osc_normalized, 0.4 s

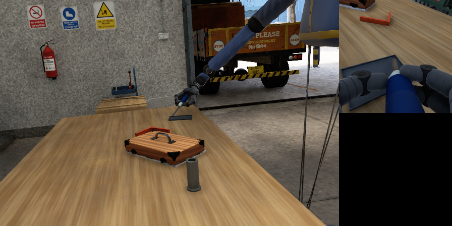R 781 -565 834, 48 74 -47, 87 -48 12, 16, tips 0 -20 157, 15 15 159, -15 22 159. Base. Camera 542 1303 1222, 16 -96 -23, -99 -15 -8

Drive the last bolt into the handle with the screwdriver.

[0.024, 0.367, 0.213, -0.173, -0.017, 0.047, 0.99, 0.000, 0.000, 0.000, 0.000, 0.000, 0.000, 0.000, 0.000, 0.000, 0.000, 0.000, 0.000]
